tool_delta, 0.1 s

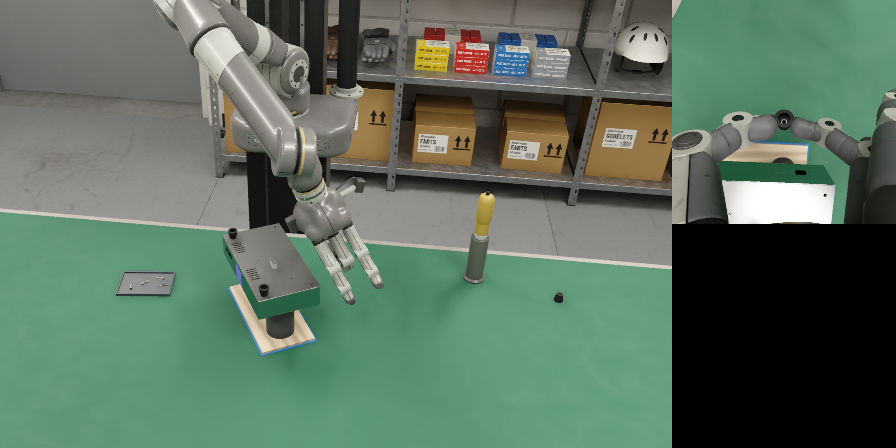R 35 889 1185, 33 93 14, 41 -1 -91, 12, tips 0 -19 158, 30 108 170, 0 16 159, -30 103 172. Base. Camera 1031, 2 56 83, 100 -3 0

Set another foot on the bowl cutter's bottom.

R485511483508521485488t500502499i500504498m500496499r500499500 B500500500
